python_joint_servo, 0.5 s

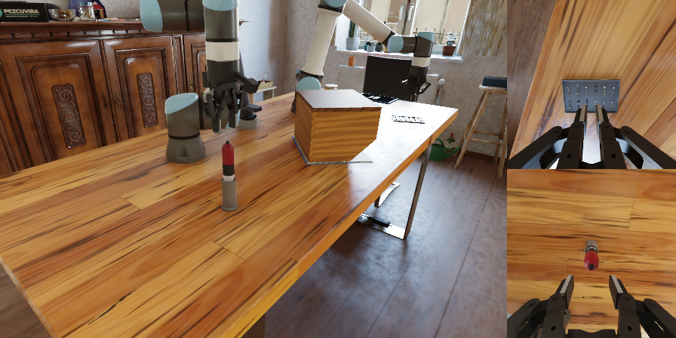R joints -42 -14 117 103 90 -46, 432 -576 246, 0 0 -100, 7 -100 0, 52. L joints -35 12 111 123 89 -99, 562 605 125, 1 -1 -100, -90 -44 0, 13. Camera 989 -1130 489, -58 69 -43, 77 64 1
right.servo_j([-0.736, -0.241, 2.042, 1.802, 1.573, -0.807])
right.gripper.move(0.052)
left.servo_j([-0.610, 0.211, 1.933, 2.139, 1.559, -1.726])
left.gripper.move(0.013)

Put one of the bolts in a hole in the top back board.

left.servo_j([-0.714, 0.260, 1.935, 2.141, 1.343, -1.825])
